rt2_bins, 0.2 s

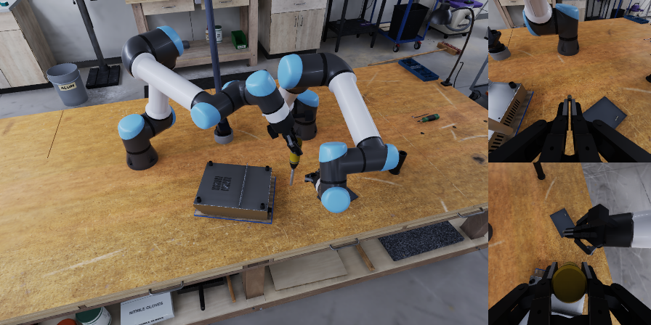R 520 168 333, 9 46 -88, 98 -20 -1, 36. L 545 266 192, -81 28 -51, 32 95 0, 3. Camera 1235 -184 999, -71 17 -69, 25 97 -2

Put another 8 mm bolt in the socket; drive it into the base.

0 128 131 127 128 128 128 177 130 116 120 134 150 164 245
